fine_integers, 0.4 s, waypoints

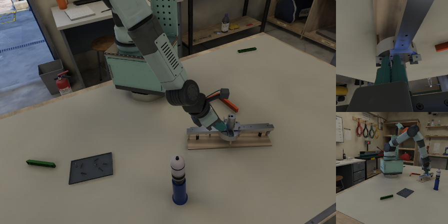R 245 384 95, -33 50 -80, -83 -56 0, 6. Camera 799 422 670, -68 -28 -68, -32 94 -7
24477,38448,9525,-24099,12772,7959,609

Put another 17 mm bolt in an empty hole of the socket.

24571,38337,9200,-24106,12770,7954,9
